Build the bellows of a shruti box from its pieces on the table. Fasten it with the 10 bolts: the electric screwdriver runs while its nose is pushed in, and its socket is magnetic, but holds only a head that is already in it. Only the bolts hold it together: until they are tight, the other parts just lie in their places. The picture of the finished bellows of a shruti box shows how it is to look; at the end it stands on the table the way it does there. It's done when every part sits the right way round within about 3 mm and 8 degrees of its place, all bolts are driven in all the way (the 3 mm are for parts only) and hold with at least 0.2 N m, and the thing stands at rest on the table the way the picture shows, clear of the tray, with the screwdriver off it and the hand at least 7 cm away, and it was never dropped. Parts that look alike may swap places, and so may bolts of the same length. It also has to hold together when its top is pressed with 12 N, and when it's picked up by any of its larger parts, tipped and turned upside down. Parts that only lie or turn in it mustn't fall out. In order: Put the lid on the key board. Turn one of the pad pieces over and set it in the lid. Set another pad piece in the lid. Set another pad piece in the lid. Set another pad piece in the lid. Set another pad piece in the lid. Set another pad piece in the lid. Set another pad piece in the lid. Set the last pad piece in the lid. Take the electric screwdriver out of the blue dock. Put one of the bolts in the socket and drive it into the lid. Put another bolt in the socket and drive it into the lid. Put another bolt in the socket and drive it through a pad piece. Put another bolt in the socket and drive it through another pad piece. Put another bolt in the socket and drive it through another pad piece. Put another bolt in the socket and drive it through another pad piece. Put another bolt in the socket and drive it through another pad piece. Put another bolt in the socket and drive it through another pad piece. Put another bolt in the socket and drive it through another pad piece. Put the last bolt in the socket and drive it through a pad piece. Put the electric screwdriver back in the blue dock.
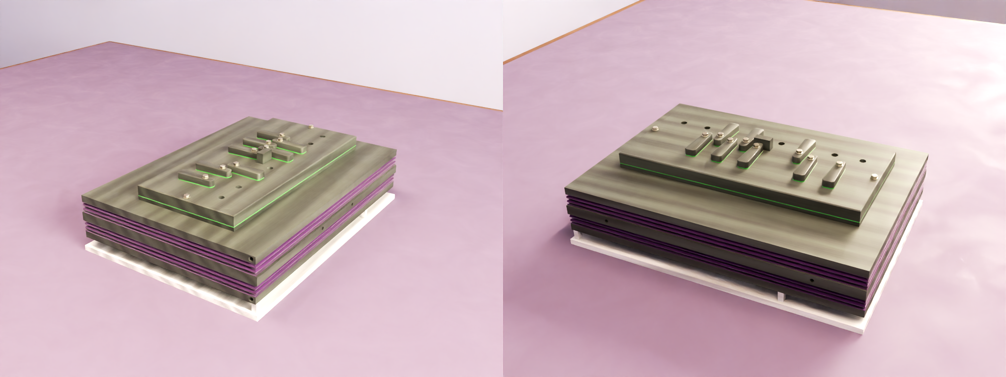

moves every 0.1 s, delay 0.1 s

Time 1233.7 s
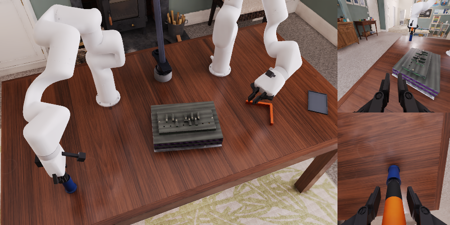C550 R397742375499600501520501402054e417640471 L588726458427526436434499575016e580635552

R500468499
R500461499
R499458499
R500464499
R500475499
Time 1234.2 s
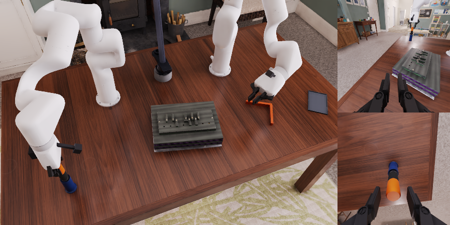C550 R397726375499600500520500402054e416638476 L588726458427526436434499575016e580635552

R500487499
R500495500
hold
hold
hold
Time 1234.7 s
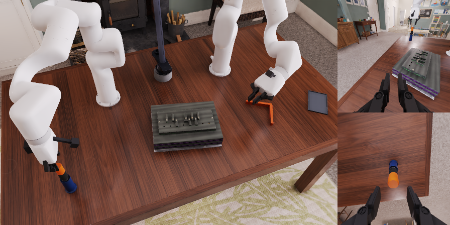C550 R397718374499600501520501402054e416637478 L588726458427526436434499575016e580635552

hold
hold
hold
hold
hold
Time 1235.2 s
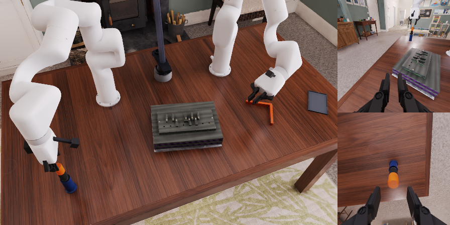C550 R397718374499600501520501402054e416637478 L588726458427526436434499575016e580635552

hold
hold
hold
hold
hold
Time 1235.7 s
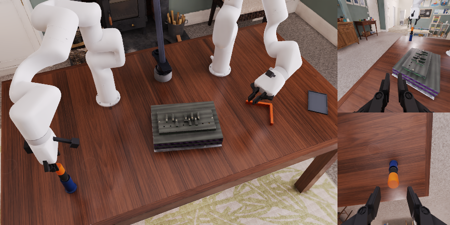C550 R397718374499600501520501402054e416637478 L588726458427526436434499575016e580635552

done
